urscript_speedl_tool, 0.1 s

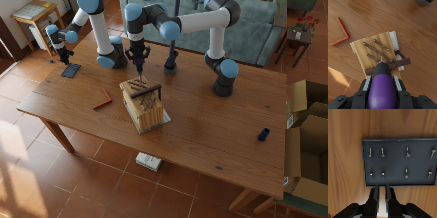R -745 1117 1297, 0 100 0, -26 0 -97, 10. L -132 775 912, 0 100 0, 98 0 18, 35. Camera 1169, 0 80 60, 100 0 0

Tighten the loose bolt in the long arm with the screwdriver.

speedl(in_tool([-0.001, -0.001, 0.000, 0.00, 0.00, 0.00]), a=5) # right
rq_move(225) # right
speedl(in_tool([0.103, -0.140, 0.018, 0.00, 0.00, 0.00]), a=5) # left
rq_move(178) # left
